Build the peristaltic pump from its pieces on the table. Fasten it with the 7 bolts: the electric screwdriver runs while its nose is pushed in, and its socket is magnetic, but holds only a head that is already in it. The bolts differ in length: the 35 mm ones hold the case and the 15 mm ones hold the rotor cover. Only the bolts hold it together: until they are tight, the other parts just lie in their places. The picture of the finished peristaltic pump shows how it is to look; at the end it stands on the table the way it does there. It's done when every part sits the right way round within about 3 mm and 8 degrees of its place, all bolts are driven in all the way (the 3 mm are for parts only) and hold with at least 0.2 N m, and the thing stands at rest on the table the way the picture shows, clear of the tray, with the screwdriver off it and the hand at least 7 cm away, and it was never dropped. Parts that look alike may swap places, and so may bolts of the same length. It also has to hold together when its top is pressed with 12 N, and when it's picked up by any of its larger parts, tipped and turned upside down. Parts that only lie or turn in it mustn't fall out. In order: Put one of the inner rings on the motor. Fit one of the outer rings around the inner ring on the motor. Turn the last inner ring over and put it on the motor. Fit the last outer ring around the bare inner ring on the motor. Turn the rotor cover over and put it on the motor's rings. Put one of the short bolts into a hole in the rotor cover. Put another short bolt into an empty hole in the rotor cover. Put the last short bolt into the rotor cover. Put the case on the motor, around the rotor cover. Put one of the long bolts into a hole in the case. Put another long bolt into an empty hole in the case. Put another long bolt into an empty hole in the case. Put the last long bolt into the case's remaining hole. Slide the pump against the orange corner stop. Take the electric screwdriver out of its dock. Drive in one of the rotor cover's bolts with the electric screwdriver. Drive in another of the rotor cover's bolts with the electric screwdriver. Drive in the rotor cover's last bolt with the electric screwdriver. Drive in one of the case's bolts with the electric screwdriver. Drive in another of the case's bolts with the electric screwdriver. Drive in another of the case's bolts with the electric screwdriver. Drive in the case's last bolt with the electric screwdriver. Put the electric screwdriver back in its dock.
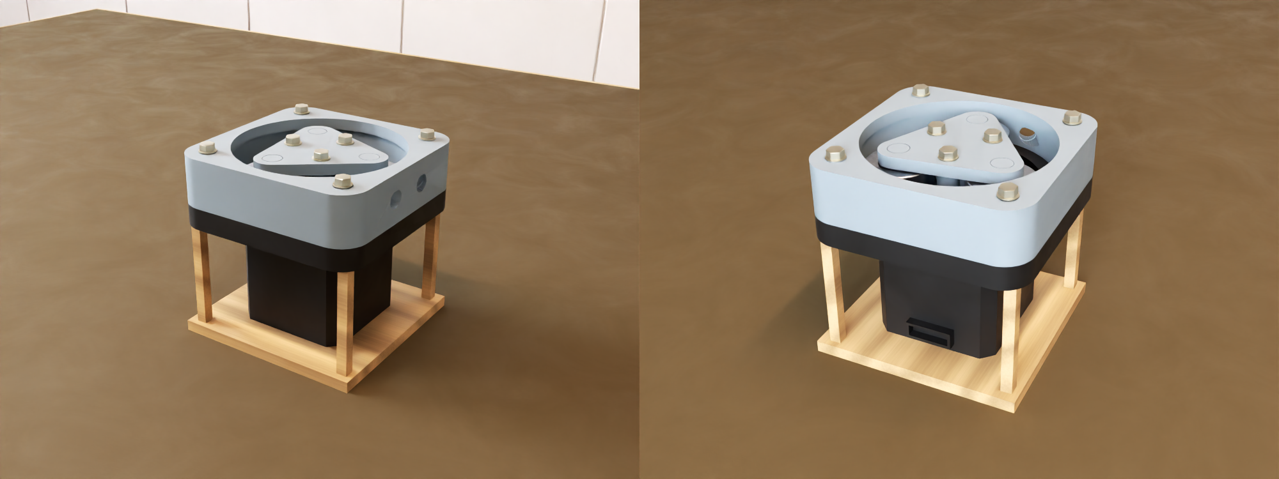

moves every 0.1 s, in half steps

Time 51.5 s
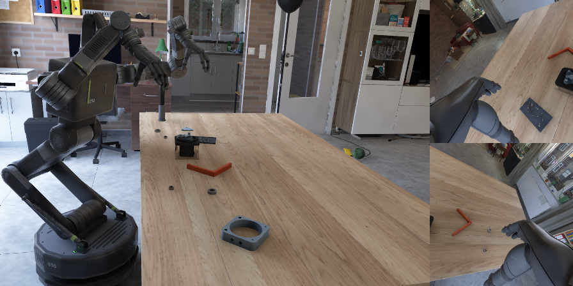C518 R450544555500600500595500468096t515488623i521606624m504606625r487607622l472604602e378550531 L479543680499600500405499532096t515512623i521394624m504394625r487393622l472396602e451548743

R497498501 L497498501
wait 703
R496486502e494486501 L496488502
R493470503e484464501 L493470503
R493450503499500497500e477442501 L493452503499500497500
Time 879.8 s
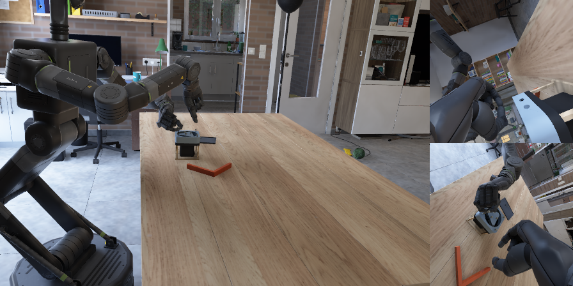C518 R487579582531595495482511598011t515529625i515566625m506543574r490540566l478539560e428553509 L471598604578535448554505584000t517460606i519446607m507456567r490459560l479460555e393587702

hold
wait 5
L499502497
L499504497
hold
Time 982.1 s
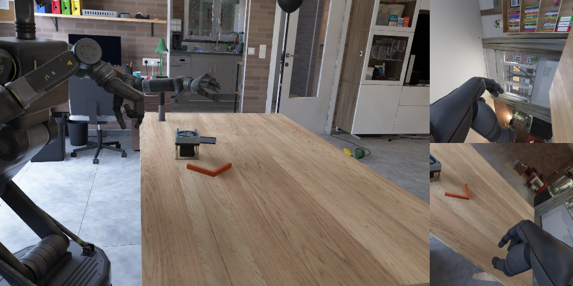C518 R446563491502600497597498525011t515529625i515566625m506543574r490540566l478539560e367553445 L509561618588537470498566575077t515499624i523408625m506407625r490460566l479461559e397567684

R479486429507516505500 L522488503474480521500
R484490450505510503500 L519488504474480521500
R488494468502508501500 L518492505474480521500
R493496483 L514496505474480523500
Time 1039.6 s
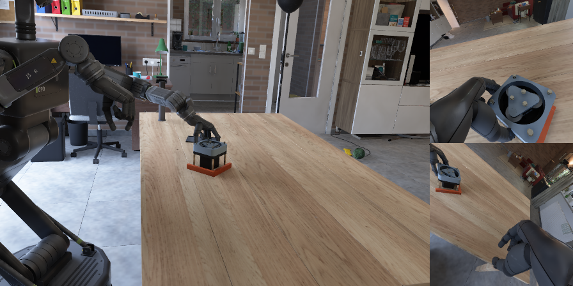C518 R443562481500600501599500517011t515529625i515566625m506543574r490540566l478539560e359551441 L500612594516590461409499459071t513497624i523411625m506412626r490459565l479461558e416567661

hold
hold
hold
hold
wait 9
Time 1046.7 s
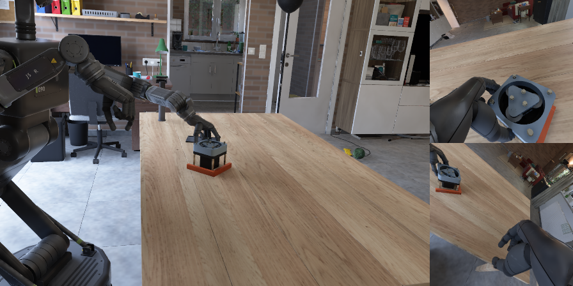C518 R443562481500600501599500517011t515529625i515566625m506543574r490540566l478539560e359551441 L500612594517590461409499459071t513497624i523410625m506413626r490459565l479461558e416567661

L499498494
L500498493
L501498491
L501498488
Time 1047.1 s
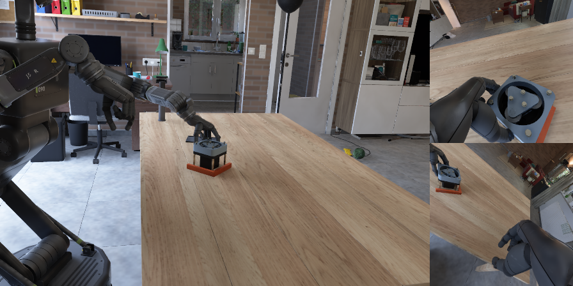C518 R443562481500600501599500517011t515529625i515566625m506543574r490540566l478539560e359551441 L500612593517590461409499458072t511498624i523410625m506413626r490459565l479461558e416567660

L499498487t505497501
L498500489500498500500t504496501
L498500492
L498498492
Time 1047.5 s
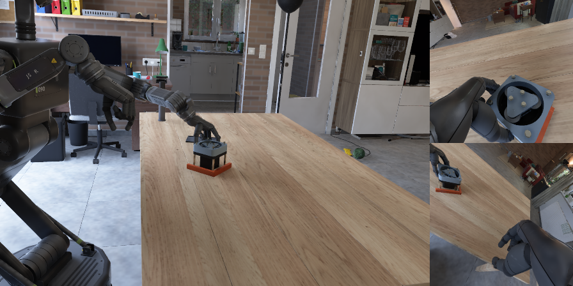C518 R443562481500600501599500517011t515529625i515566625m506543574r490540566l478539560e359551441 L501612592517591461409499457072t510498624i523410625m506413626r490459565l479461558e417568659

hold
Lt505497500
hold
hold
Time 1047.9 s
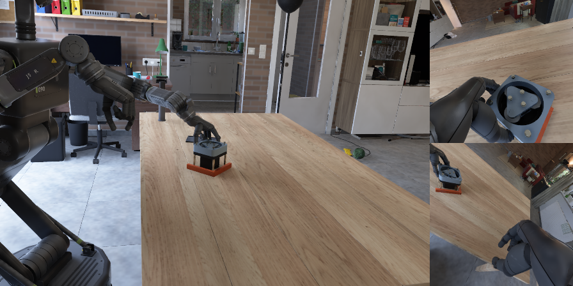C518 R443562481500600501599500517011t515529625i515566625m506543574r490540566l478539560e359551441 L501612592517591461409499457072t511498624i523409625m506413626r490459565l479461558e417568659

hold
hold
hold
hold
hold
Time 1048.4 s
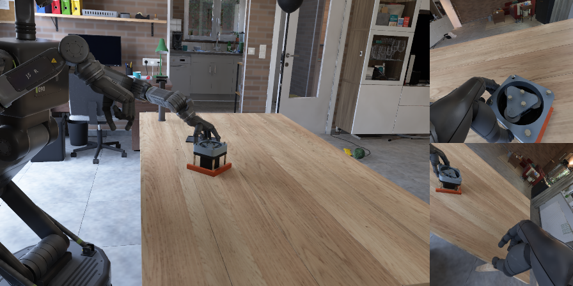C518 R443562481500600501599500517011t515529625i515566625m506543574r490540566l478539560e359551441 L500612592517591461410499457072t511498624i523409625m506413626r490459565l479461558e417568659

hold
hold
hold
hold
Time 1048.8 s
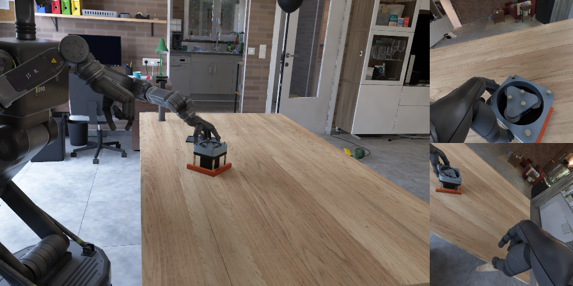C518 R443562481500600501599500517011t515529625i515566625m506543574r490540566l478539560e359551441 L500612592517591461410499457072t511498624i523409625m506413626r490459565l479461558e417568659

hold
hold
hold
hold
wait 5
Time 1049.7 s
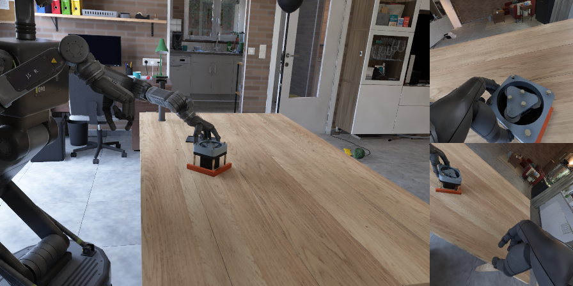C518 R443562481500600501599500517011t515529625i515566625m506543574r490540566l478539560e359551441 L500612592517591461410499457072t511498624i523409625m506413626r490459565l479461558e417568659

hold
hold
hold
hold
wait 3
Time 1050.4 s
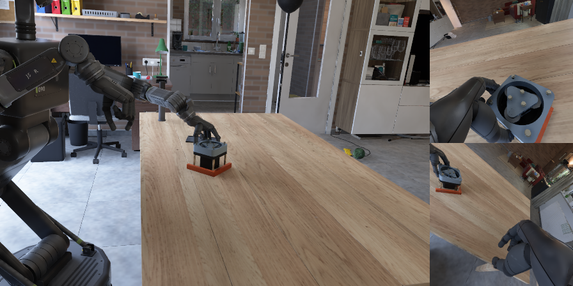C518 R443562481500600501599500517011t515529625i515566625m506543574r490540566l478539560e359551441 L500612592517591461410499457072t511498624i523409625m506413626r490459565l479461558e417568659

hold
hold
hold
hold
hold
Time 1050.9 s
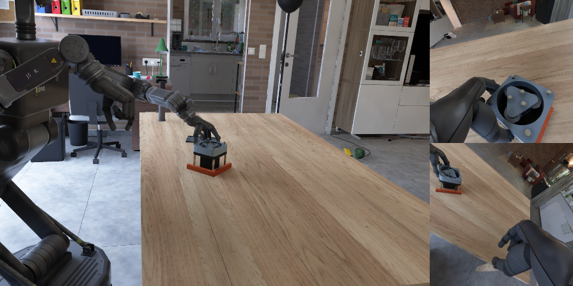C518 R443562481500600501599500517011t515529625i515566625m506543574r490540566l478539560e359551441 L500612592517591461410499457072t511498624i523409625m506413626r490459565l479461558e417568659

hold
hold
hold
hold
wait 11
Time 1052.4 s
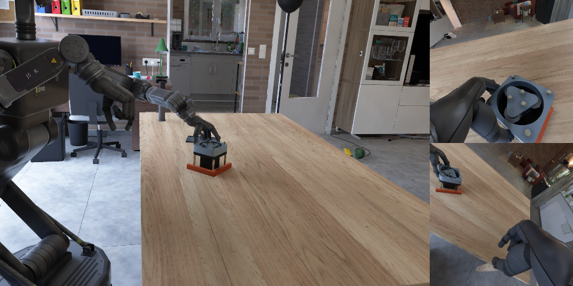C518 R443562481500600501599500517011t515529625i515566625m506543574r490540566l478539560e359551441 L500612592517591461409499457072t511498624i523409625m506413626r490459565l479461558e417568659

hold
hold
hold
hold
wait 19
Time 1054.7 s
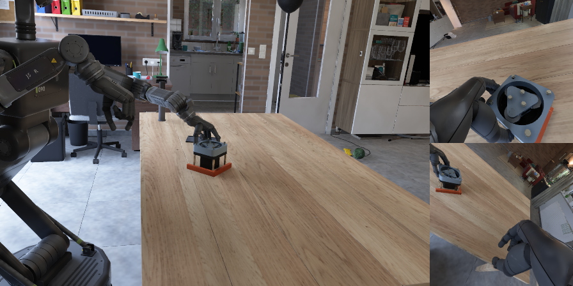C518 R443562481500600501599500517011t515529625i515566625m506543574r490540566l478539560e359551441 L500612592517591461409499457072t511498624i523409625m506413626r490459565l479461558e417568659

hold
hold
hold
hold
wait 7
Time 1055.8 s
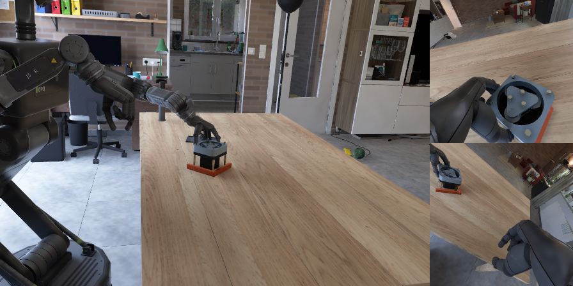C518 R443562481500600501599500517011t515529625i515566625m506543574r490540566l478539560e359551441 L500612592517591461409499457072t511498624i523409625m506413626r490459565l479461558e417568659

hold
hold
hold
hold
hold
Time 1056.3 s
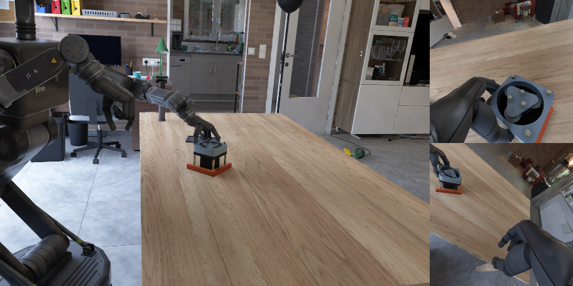C518 R443562481500600501599500517011t515529625i515566625m506543574r490540566l478539560e359551441 L500612592517591461409499457072t511498624i523409625m506413626r490459565l479461558e417568659

hold
hold
hold
hold
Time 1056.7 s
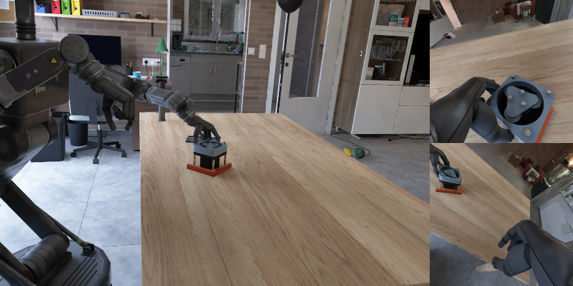C518 R443562481500600501599500517011t515529625i515566625m506543574r490540566l478539560e359551441 L500612592517591461409499457072t511498624i523409625m506413626r490459565l479461558e417568659

hold
hold
hold
hold
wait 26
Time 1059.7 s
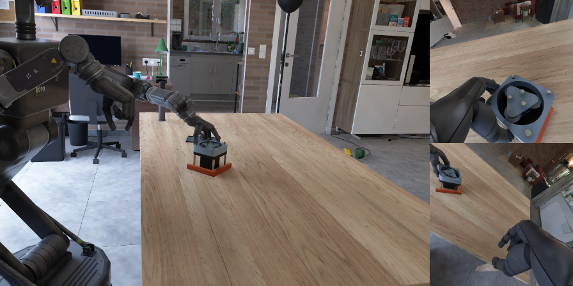C518 R443562481500600501599500517011t515529625i515566625m506543574r490540566l478539560e359551441 L501612592517591461409499457072t511498624i523409625m506413626r490459565l479461558e417568659

L497496501
L495496504
L494494508t503497501
L493488514
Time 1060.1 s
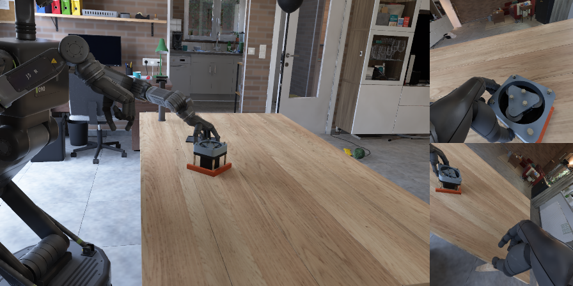C518 R443562481500600501599500517011t515529625i515566625m506543574r490540566l478539560e359551441 L500612592517591461409499458071t513497624i524410625m506413626r490459565l479461558e417568660

L489478519
L486468524
L485458526500502500500t501499500
L482448529500506500500t501504500i500495500m500495500r500500501l500500501
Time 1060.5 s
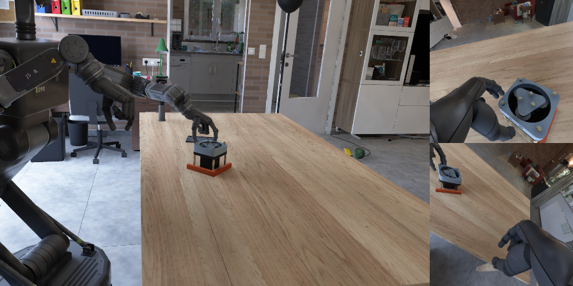C518 R443562481500600501599500517011t515529625i515566625m506543574r490540566l478539560e359551441 L497604597517590461409499459067t515495625i524414626m506412626r490459565l479461558e415565665

L478438528504510501500
L473434528507514500500t500503500e491460538
L470432526510522500500
L467432526513528499500
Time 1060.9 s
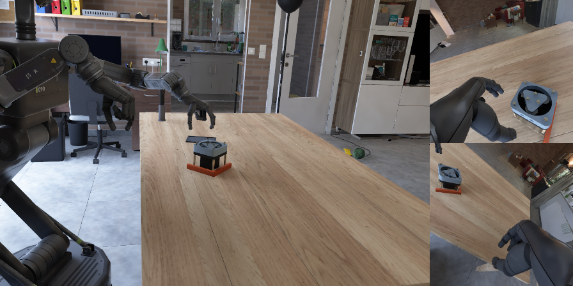C518 R443562481500600501599500517011t515529625i515566625m506543574r490540566l478539560e359551441 L492591603513593464405502470076t515499625i524408626m506408626r490459566l479461559e413558673

L463432525514532500500
L457432526517536500500
L455430527519536501500
L457428526519536501500
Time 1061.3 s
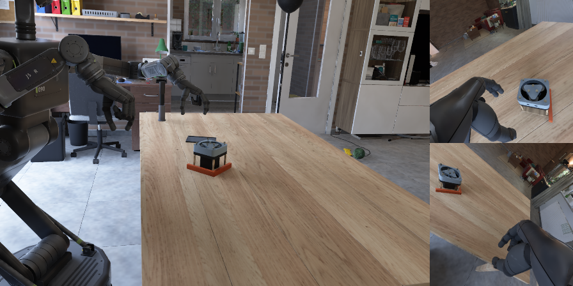C518 R443562481500600501599500517011t515529625i515566625m506543574r490540566l478539560e359551441 L483577609506596474400505495076t515499625i524408626m506408626r490459566l479461559e409550681

L460428526517536500500
L460430526517538500500
L460432526517538500500
L460432526516536501500
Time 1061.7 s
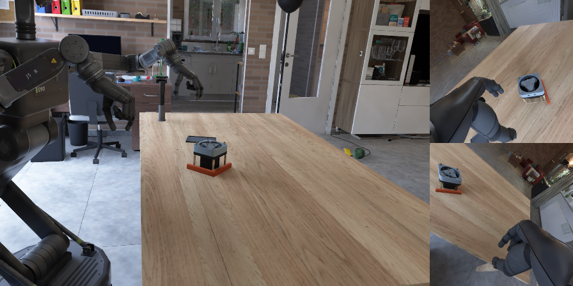C518 R443562481500600501599500517011t515529625i515566625m506543574r490540566l478539560e359551441 L475563615501599486403504522076t515499625i524408626m506408626r490459566l479461559e405543686

L461436524516534501500
L461440521514532500500e489468512
L465448519514528500500
L470456516512524501500
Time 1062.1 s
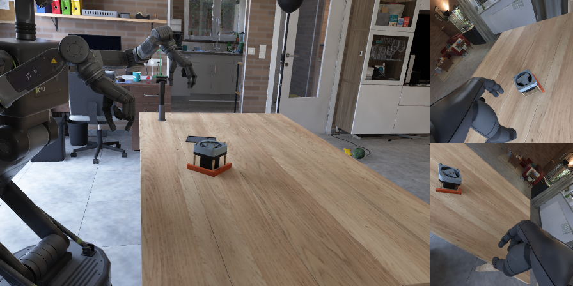C518 R443562481500600501599500517011t515529625i515566625m506543574r490540566l478539560e359551441 L468552620499600496410501543076t515499625i524408626m506408626r490459566l479461559e403537689

L479468512507516500500
L487478508504510501500
L492488504
hold
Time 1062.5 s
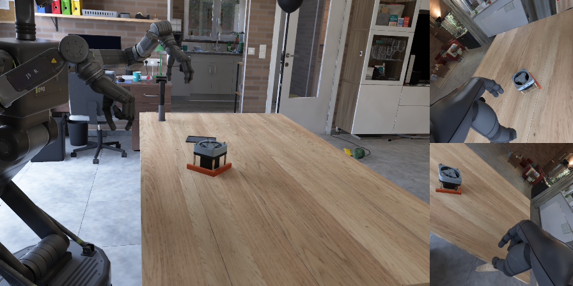C518 R443562481500600501599500517011t515529625i515566625m506543574r490540566l478539560e359551441 L466548622499600499413500549076t515499625i524408626m506408626r490459566l479461559e403535689

hold
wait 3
B499503501
B498508503
B497516506
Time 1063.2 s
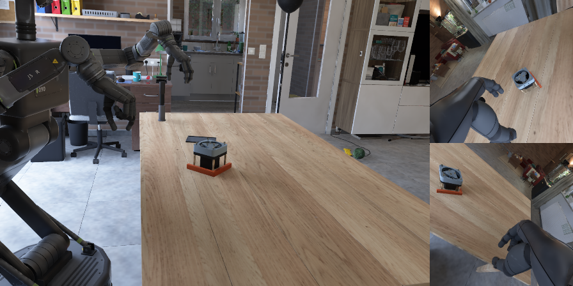C518 R443562483500600501598500518011t515529625i515566625m506543574r490540566l478539560e360551443 L466548624499600499412499548076t515499625i524408626m506408626r490459566l479461559e402535691

B495523509
B493530512
B492536514
B491542516
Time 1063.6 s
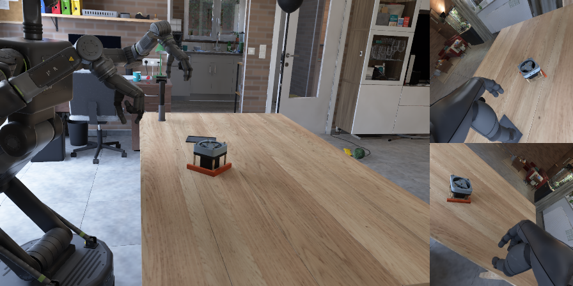C518 R446562503500600501598500521011t515529625i515566625m506543574r490540566l478539560e364551456 L463548644499600499411500545076t515499625i524408626m506408626r490459566l479461559e397535706

B490548518
B488552520
B487556522
B486560524
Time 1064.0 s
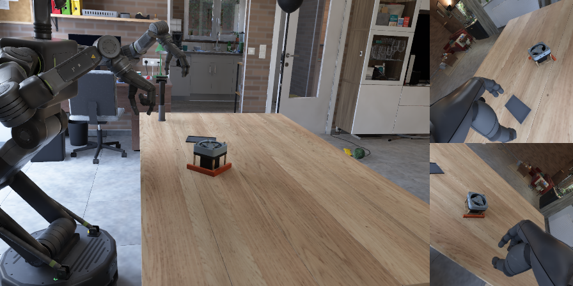C518 R448562534500600501596500528011t515529625i515566625m506543574r490540566l478539560e369551482 L457548676499600499408499539076t515499625i524408626m506408626r490459566l479461559e388535732

B486563524
B485565525
B485566526
B484567526
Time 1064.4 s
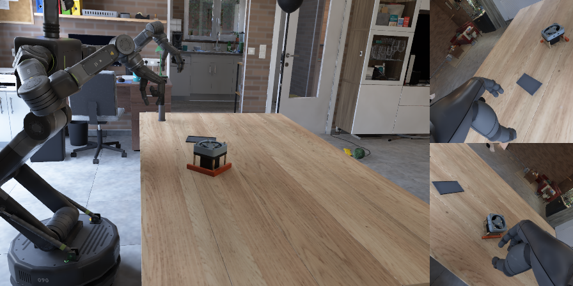C518 R449562568500600501594500534011t515529625i515566625m506543574r490540566l478539560e374551514 L448548710499600499406500533076t515499625i524408626m506408626r490459566l479461559e373535765

B484567526
B485565525
B485564525
B485563524
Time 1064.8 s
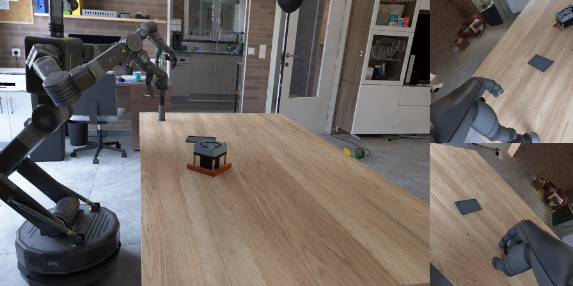C518 R446562611500600501591500542011t515529625i515566625m506543574r490540566l478539560e376551547 L432548753499600499403500524076t515499625i524408626m506408626r490459566l479461559e356535797

B487559523
B488555521
B488551520
B490545518
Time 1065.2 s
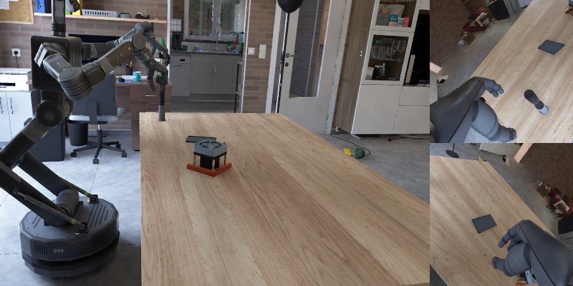C518 R442561643500600500588500548011t515529625i515566625m506543574r490540566l478539560e376551575 L419549784499600498402500518076t515499625i524408626m506408626r490459566l479461559e339535824

B491540515
B492535513
B494528511
B496521509
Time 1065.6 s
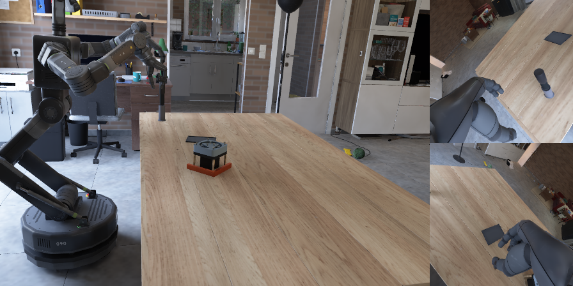C518 R438561662500600500586500551011t515529625i515566625m506543574r490540566l478539560e375551592 L410548801500600498401500514076t515499625i524408626m506408626r490459566l479461559e328535839

B497514505
B498507502
hold
hold
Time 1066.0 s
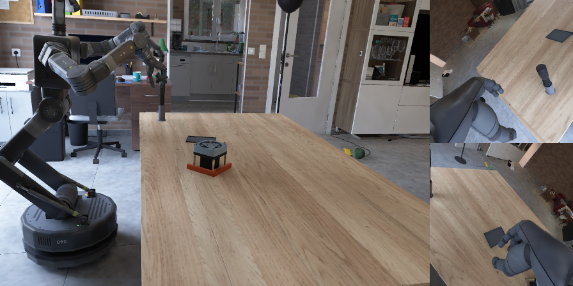C518 R438562664500600500586500552011t515529625i515566625m506543574r490540566l478539560e374551597 L408548804499600498401500514076t515499625i524408626m506408626r490459566l479461559e325535843

hold
hold
hold
hold
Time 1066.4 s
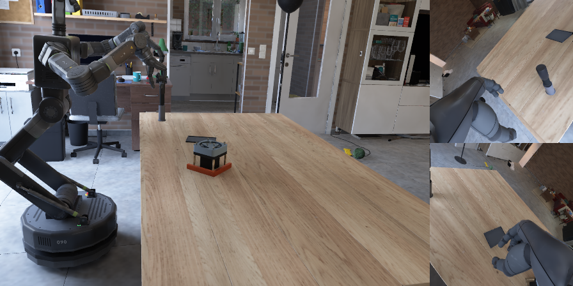C518 R438562664500600500586500552011t515529625i515566625m506543574r490540566l478539560e375551597 L408548804499600498401500514076t515499625i524408626m506408626r490459566l479461559e325535843

hold
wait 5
Rt500497500i500504501m500500502
Rt499486502i501516503m499503518
Rt500472501i504528501m498520539
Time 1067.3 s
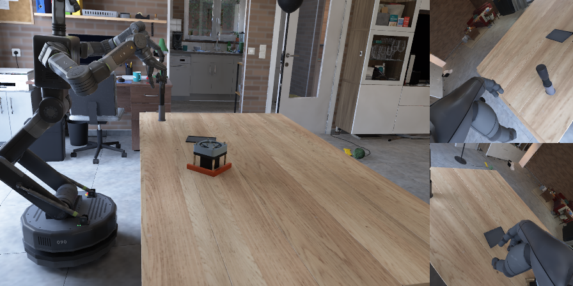C518 R438562664500600500586500552014t515527625i515568626m506543576r490540566l478539560e375551597 L408548804499600498401500514076t515499625i524408626m506408626r490459566l479461559e325535843

Rt500466498i506530498m499544545
Rt501473496i506524496m501553531
Rt500485497i505513497m502541511
Rm501523501
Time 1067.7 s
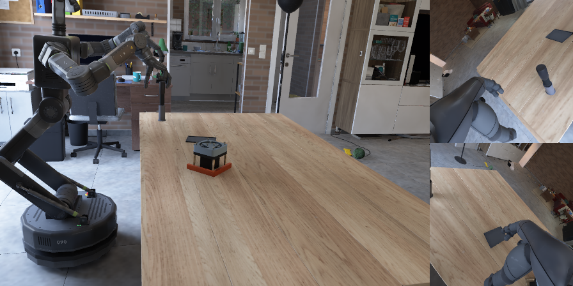C518 R438562664500600500586500552096t515490623i522605625m506596626r490540566l478539560e375551597 L408548804499600498401500514076t515499625i524408626m506408626r490459566l479461559e325535843

hold
hold
hold
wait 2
R496500502t500509501i500491501m500495499 L501498496t500496500i500504500m500505500
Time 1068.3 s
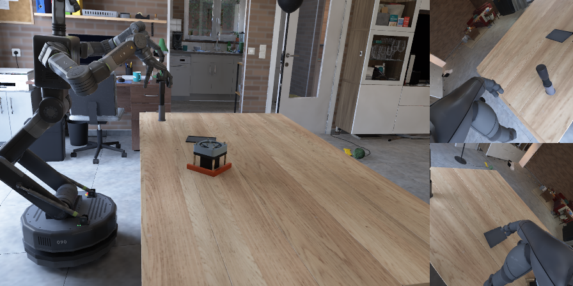C518 R438562664500600500586500552096t515488623i524606624m506606626r490540566l478539560e375551597 L408548804499600498401500514076t515499625i524408626m506408626r490459566l479461559e325535843

R495504507498498496500t500515501i500485501m500490499 L505500486500502500500t500490500i500509500m500510500
R494510515494496491500t500515501i500486501m500488500 L513504475500504500500t500491500i500503500m500504499r500500499
R493516524493492485500t500512500i500488500m500487500 L519508462500504500500t501475498i499511500m500511498r500500497l500500498
R489522536491490482500t500512500i500489500m500487500 L528512446500506500500t503461491i499520498m500519496
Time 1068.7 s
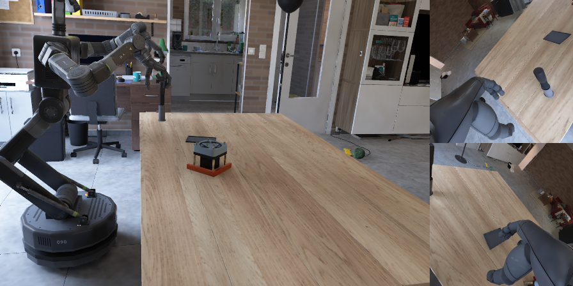C518 R437564667505600497584497554071t515505624i524589626m506593625r490540566l478539560e375552597 L411549799499600498401499516055t515486625i523415626m506416625r490459565l479461559e329536842

R486530544487488476500t500507500i500496500m500488500 L537514429501510498500t503463490i499522497m500521496r500500497l500500497
R485534553483486471500t500505500i500496500m500495500 L541518416501512498500t499518502i501494500m500494502r500500502l500500502
R482536558482484470500t500499500i500499500m501500500 L542518408501512498500r500500502l500500502
R479534561484482470500t500507500i500495500m500498500r500500499l500500499 L540520411498510499500t498530505
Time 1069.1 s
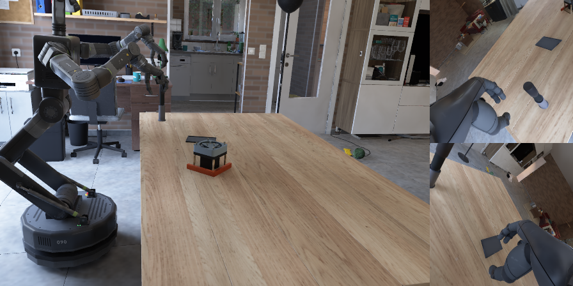C518 R435571678524596487577489563056t515512624i524582625m506583625r490540566l478539560e377557601 L419553782499600499403500523041t516478624i524422625m506422625r490459565l479461559e342537835

R477530562484482470500t501516498i499492499m500493499r500500497l501500497 L535524417498510499500r500500501l500500501e555504463
R477528562483484469500t502523496i499488498m500489498 L529528433501508498500
R479526566483484469500t500495500i500502500m500500501r500500501l500500501 L522532447501506498500
R478528567483484469500m500504501l500500502 L515534464
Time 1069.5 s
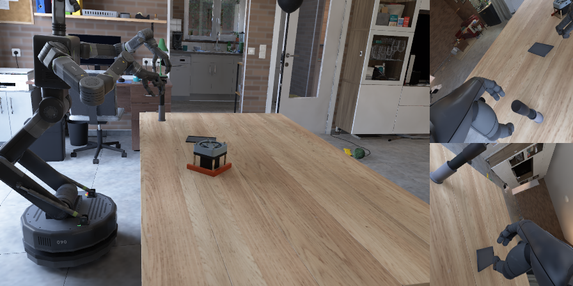C518 R432577691546586480565482574031t516528622i523573624m506575624r490540564l479539557e380564609 L426559768500600499404500529056t515489624i524418626m506418625r490459566l479461559e352539828

R475524571483484469500 L509534480498502499500
R474522572483484469500l500500501 L504526491
R470522574483482469500 L498520496
R469520576483484469500e517528563 L497512498
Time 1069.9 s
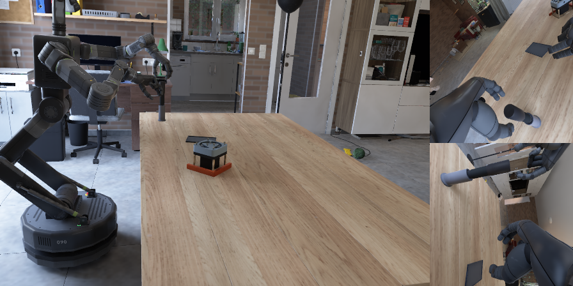C518 R428582706566571476551479583051t515514624i523580625m506580625r490540566l479539559e384571620 L427566765500600499405500530056t515489624i524418626m506418625r490459566l479461559e353542826

R466520577483484469500
R464520580483484469500 L498500499
R460520582482482470500
R457518582482482470500e508522576
